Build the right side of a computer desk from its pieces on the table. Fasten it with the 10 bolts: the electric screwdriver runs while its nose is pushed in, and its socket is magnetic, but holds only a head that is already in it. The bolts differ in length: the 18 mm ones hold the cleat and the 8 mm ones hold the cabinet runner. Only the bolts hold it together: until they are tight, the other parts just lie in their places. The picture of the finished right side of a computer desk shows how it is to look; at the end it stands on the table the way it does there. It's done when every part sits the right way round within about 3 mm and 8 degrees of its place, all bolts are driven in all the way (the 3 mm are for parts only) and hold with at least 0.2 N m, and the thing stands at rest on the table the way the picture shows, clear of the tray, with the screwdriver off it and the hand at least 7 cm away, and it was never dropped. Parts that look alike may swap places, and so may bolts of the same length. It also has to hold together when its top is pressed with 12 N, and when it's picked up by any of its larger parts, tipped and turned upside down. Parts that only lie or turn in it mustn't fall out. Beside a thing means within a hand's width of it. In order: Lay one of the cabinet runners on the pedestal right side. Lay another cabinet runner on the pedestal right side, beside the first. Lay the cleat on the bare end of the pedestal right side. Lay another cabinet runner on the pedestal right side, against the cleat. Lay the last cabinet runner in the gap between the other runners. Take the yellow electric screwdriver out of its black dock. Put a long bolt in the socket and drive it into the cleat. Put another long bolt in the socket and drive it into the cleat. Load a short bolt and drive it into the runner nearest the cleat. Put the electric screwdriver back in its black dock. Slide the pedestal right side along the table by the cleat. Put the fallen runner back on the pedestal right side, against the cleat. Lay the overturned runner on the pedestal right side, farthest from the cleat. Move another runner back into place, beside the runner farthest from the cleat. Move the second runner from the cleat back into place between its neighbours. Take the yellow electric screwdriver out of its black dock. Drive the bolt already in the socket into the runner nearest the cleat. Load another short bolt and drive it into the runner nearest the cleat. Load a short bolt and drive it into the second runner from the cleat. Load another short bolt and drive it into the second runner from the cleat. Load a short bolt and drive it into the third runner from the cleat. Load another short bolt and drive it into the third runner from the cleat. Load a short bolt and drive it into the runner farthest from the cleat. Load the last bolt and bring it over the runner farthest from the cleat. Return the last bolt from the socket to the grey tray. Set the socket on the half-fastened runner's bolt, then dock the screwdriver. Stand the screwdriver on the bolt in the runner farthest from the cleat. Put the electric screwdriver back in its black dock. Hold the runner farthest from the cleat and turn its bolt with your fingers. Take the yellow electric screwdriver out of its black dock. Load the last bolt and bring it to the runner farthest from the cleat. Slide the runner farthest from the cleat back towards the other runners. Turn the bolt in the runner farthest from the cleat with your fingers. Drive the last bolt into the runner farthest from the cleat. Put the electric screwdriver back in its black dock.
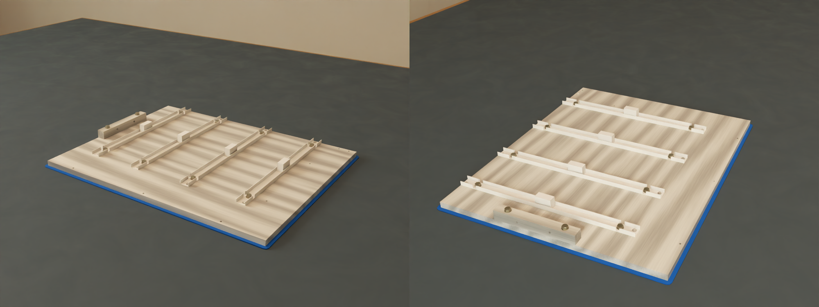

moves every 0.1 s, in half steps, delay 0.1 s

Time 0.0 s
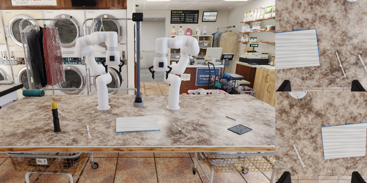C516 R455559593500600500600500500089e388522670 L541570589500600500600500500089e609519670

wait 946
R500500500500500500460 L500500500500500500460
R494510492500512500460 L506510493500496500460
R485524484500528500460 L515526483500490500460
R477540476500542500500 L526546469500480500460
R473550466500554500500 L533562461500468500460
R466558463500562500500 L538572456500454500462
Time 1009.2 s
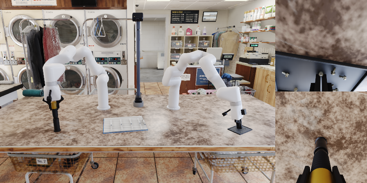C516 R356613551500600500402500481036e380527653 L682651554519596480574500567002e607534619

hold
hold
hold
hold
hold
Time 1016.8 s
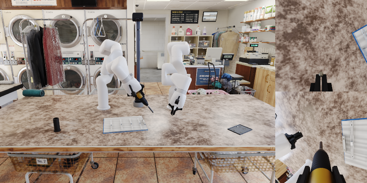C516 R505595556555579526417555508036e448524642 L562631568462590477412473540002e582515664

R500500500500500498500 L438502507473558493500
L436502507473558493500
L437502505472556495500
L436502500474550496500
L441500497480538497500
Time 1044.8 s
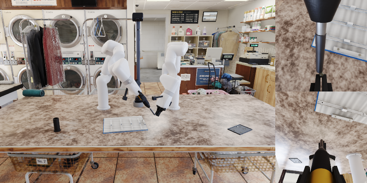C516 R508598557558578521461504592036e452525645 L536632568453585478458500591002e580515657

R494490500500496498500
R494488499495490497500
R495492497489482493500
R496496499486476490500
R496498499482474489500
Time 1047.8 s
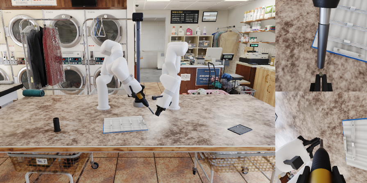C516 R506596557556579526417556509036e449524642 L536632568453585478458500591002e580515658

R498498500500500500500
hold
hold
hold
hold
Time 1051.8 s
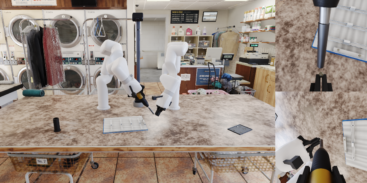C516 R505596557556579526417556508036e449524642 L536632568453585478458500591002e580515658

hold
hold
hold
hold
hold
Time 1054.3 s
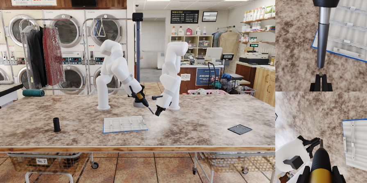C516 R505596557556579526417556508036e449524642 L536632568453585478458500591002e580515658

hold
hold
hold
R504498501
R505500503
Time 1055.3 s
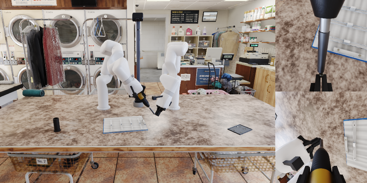C516 R507597557556579526417556508036e449524643 L536632568453585478458500591002e580515658

R505504503
R505500503 L500502500
R507498504
R507496506
R509496506503500497500
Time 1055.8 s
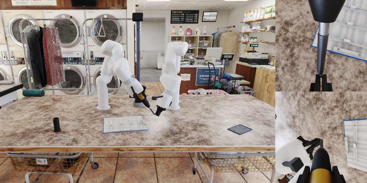C516 R508597558555580525417555508036e449524643 L536632568453585478458500591002e580515658

R507498504511510499500 L498496500
R507500504518522501500
R505500503522530503500 L497498497
R505500505522530502500
R505498503522530502500 L495498497
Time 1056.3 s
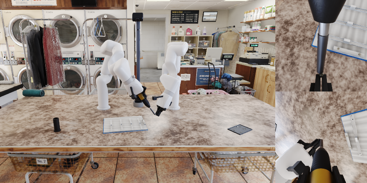C516 R508598558556579524419548532036e449524644 L536632568453585478458500591002e580515658

R505498503522530503500
R505500503524530504500
R503500505524530502500e505502503
R503500505522530502500
R505498503522530503500
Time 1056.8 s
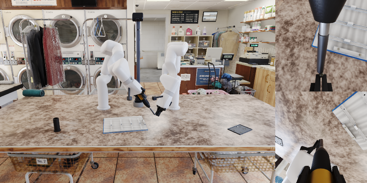C516 R508598558558578523428536560036e450524645 L536632568453585478458500591002e580515657

R505498503522530503500
R505500503524530502500
R505500503522530502500
R505498503522528503500
R505498503522528503500
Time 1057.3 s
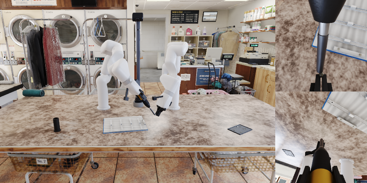C516 R508597558560577521450516585036e449523646 L536632568453585478458500591002e580515657

R503500503522528503500
R503498503514520501500
R501498502
hold
hold
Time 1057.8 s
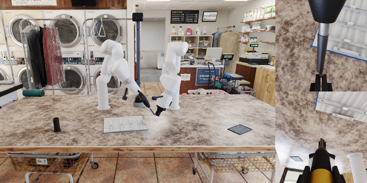C516 R508597558560577519462506592036e449523647 L536632568453585478458500591002e580515657

hold
hold
hold
hold
hold
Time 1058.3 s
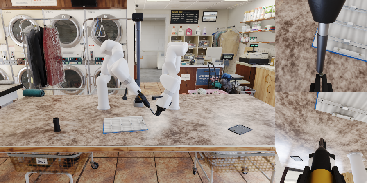C516 R508597558561577519462506592036e449523647 L536632568453585478458500591002e580515657

hold
hold
hold
R501500502
hold
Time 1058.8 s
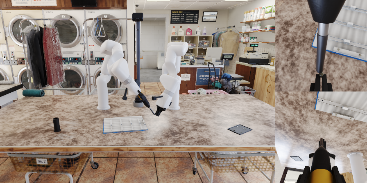C516 R508597558561577519462506592036e449523647 L536632568453585478458500591002e580515657

hold
hold
hold
hold
R501500502502498499500
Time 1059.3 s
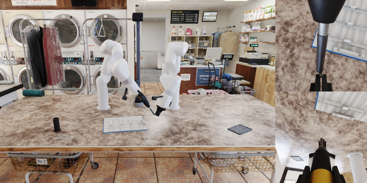C516 R508597558561577519462506592036e448523647 L536632568453585478458500591002e580515657

hold
R501498502
R498492501500498498500
R494486499497494497500e502500500
R495488497491486496500
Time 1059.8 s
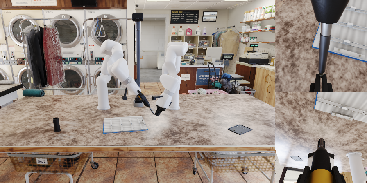C516 R508596558561577521461506592036e448523647 L535632568452585478458501591002e580515657

R495494495485478492500
R497498497482474491500
R496500499481474493500
R498498500481472493500
R497498497481472493500
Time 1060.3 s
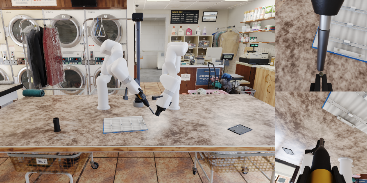C516 R507596558560577522443522579036e449523646 L536632568453585478458500591002e580515657

R497498497481474493500
R498500500481472493500
R499498498481472493500
R497498497483474494500
R498498500483474494500
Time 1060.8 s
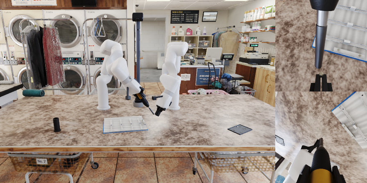C516 R506596557559577524427538556036e448524644 L536632568453585478458500591002e580515657

R496498499481472493500
R499498498482472491500
R499498498482474491500e505502497
R498498500481474493500
R496498499483474494500
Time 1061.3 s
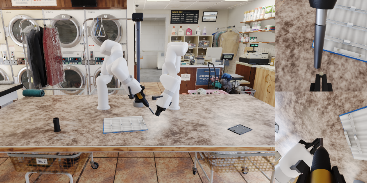C516 R506596557557578525418552525036e449524643 L536632568453585478458500591002e580515657

R499498498485476494500
R498500500489482495500
R500498500493490496500
hold
hold
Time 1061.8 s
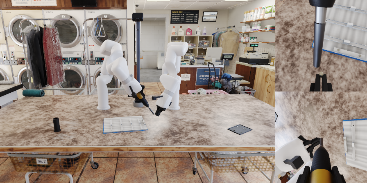C516 R506596556556579526418556508036e449524642 L536632568453585478458500591002e580515657

hold
hold
hold
hold
hold
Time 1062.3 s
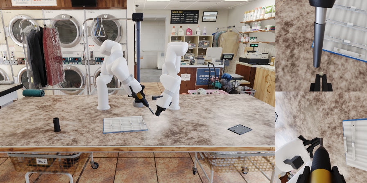C516 R506596556556579526418556508036e448524642 L536632568453585478458500591002e580515657

hold
hold
hold
hold
hold
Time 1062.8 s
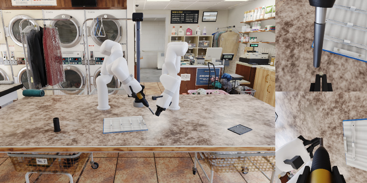C516 R506596556556579526418556508036e448524642 L536632568453585478458500591002e580515657

hold
hold
hold
hold
hold
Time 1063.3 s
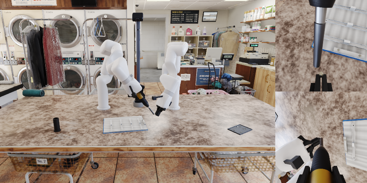C516 R506596556556579526418556508036e448524642 L536632568453585478458500591002e580515657

hold
hold
hold
hold
hold
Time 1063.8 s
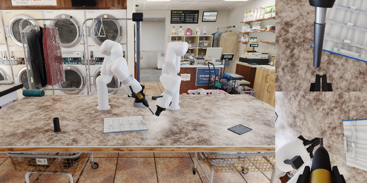C516 R506596556556579526418556508036e448524642 L536632568453585478458500591002e580515657

hold
hold
hold
hold
hold
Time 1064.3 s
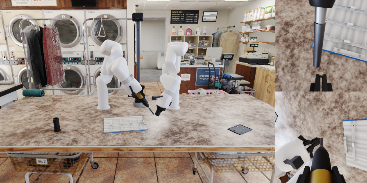C516 R506596556556579526418556508036e448524642 L536632568453585478458500591002e580515657

hold
hold
hold
hold
hold
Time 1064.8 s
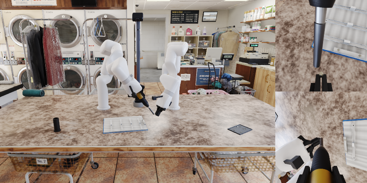C516 R506596556556579526418556508036e448524642 L536632568453585478458500591002e580515657

hold
hold
hold
hold
hold
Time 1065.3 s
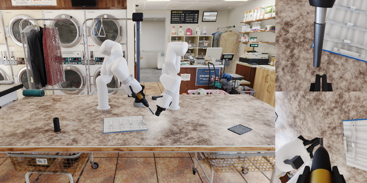C516 R506596556556579526418556508036e448524642 L536632568453585478458500591002e580515657

hold
hold
hold
hold
hold
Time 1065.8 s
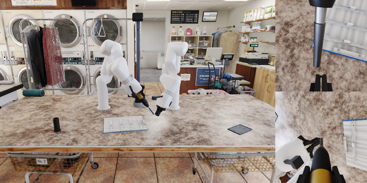C516 R506596556556579526418556508036e448524642 L536632568453585478458500591002e580515657

hold
hold
hold
hold
hold
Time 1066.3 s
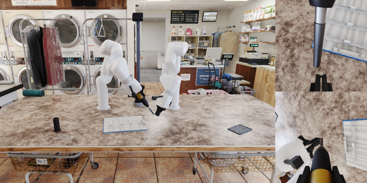C516 R506596556556579526418556508036e448524642 L536632568453585478458500591002e580515657

hold
hold
hold
hold
hold
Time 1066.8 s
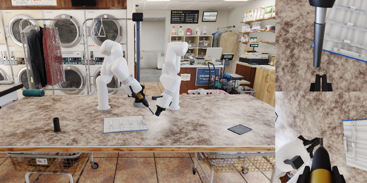C516 R506596556556579526418556508036e448524642 L536632568453585478458500591002e580515657

hold
hold
hold
hold
hold
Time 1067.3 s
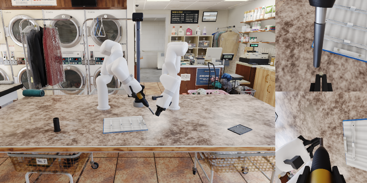C516 R506596556556579526418556508036e448524642 L536632568453585478458500591002e580515657

hold
hold
hold
hold
hold
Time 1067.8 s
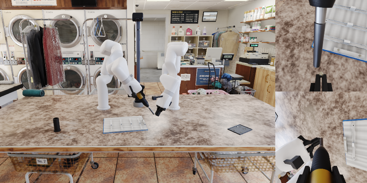C516 R506596556556579526418556508036e448524642 L536632568453585478458500591002e580515657

hold
hold
hold
hold
hold
